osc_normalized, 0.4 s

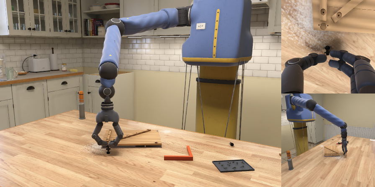R 946 -215 45, 10 8 -99, -54 84 2, 5, tips 0 -15 159, 15 13 161, -15 12 160. Base. Camera 1841 539 523, -83 -53 -19, -54 84 0

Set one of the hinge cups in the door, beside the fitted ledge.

[-0.008, 0.000, 0.115, 0.000, 0.000, 0.000, 0.81, 0.000, -0.028, 0.004, 0.000, 0.033, -0.004, 0.000, 0.036, 0.007, 0.000, 0.000, 0.000]
